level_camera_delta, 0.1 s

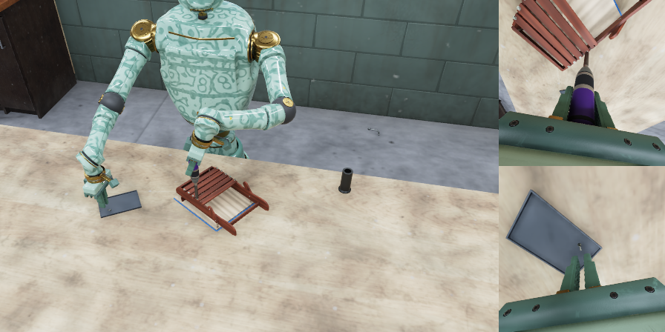R -532 1175 1185, 0 100 0, -28 0 -96, 9. L -201 1000 1172, -35 93 5, -14 0 -99, 32. Base. Camera 1214, 0 65 76, 100 0 0

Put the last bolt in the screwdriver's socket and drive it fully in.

R500500500500500500501 L500499500500500500469
